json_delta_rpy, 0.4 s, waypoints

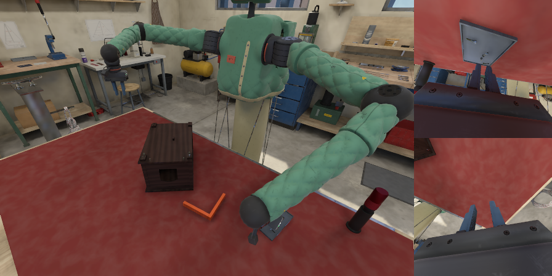R 676 -434 1044, 0 0 -100, 70 -71 0, 30. L 666 515 816, -68 6 -73, -10 -99 1, 11. Base. Camera 1141 603 1434, -63 -53 -56, -65 76 1

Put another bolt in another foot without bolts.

{"right": {"position": {"x": -0.8, "y": -0.2, "z": -1.3}, "rotation": {"roll": 0.1, "pitch": 0.1, "yaw": 0.0}}, "left": {"position": {"x": -4.3, "y": 5.0, "z": -15.4}, "rotation": {"roll": 0.7, "pitch": 1.7, "yaw": 0.1}}}
